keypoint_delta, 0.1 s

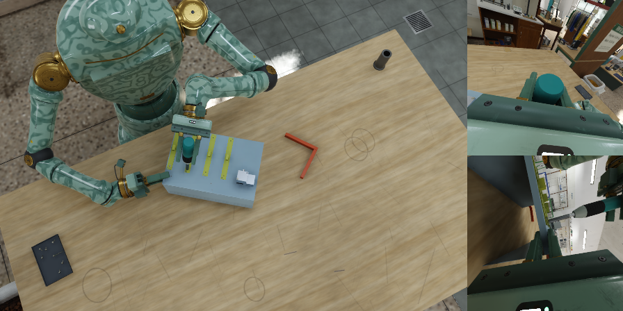R -228 1256 348, 96 -1 29, -1 -100 0, 12. L -139 1061 344, -17 26 -95, -98 -12 14, 33. Base. Camera 1384, 0 95 32, 100 0 0

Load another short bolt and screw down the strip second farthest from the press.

R498504499501490500501515500 L499498500533507496468499505 B500500500
